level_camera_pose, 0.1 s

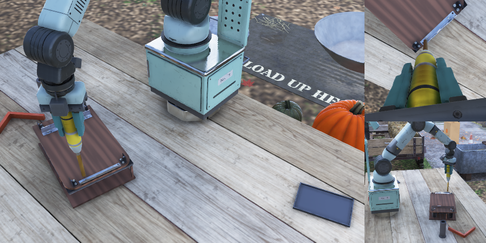R -270 612 679, 0 100 1, 100 0 1, 33. Camera 871, -1 66 75, 100 1 0
R432653420500600501600500501033

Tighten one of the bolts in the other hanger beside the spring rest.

R431652418500600501600500501001
